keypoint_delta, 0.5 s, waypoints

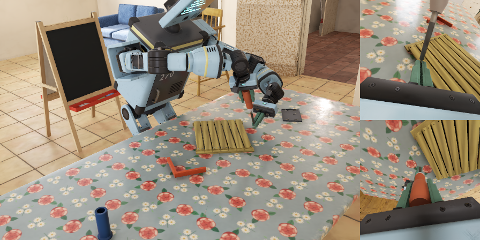R 271 584 1428, 27 91 32, -94 18 29, 34. L 323 736 1488, -56 50 -66, -77 -1 64, 3. Base. Camera 810, -2 43 90, 100 4 0

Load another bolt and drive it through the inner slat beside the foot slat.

R503511504469505511533493491 L500499500497499503504499498
